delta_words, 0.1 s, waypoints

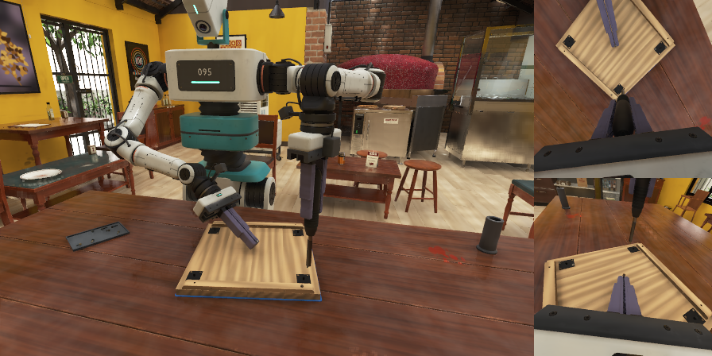R -36 397 672, 67 57 -46, -56 0 -83, 2. L 96 256 569, 0 100 0, 63 0 77, 30. Base. Camera 440, 0 31 95, 100 -1 0

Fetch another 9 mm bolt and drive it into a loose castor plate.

R down 1 tipaway 0 close 1 L up 1 tipaway 0 close 30
